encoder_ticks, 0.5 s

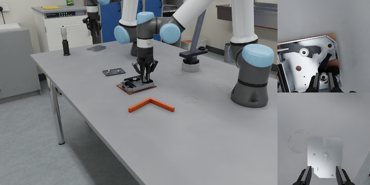R joints -76 -12 136 124 90 -99, 269 -715 120, -1 0 -100, 39 -92 0, 46. L joints 37 12 125 137 90 -64, 348 40 52, 0 0 -100, -98 18 0, 15. Camera 982 944 498, -50 -75 -44, -83 55 -1
1183,1914,3590,3454,3072,920,46,2464,2187,3466,3605,3071,1325,15

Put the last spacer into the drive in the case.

1183,1914,3590,3454,3072,920,46,2463,2192,3469,3614,3071,1324,7
